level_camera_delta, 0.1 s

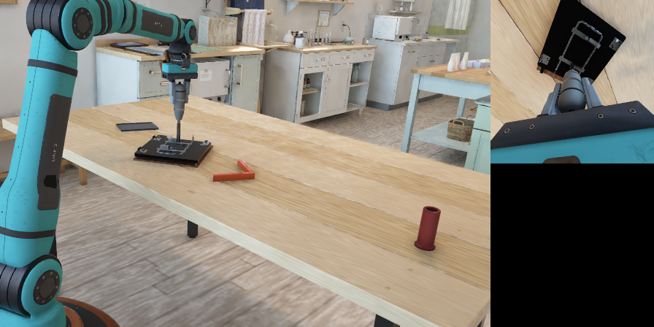R -199 358 1666, 0 100 -1, -84 0 -55, 37. Base. Camera 1297, 2 32 95, 100 -7 0

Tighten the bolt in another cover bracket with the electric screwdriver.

R495481503501500500490 B500500500
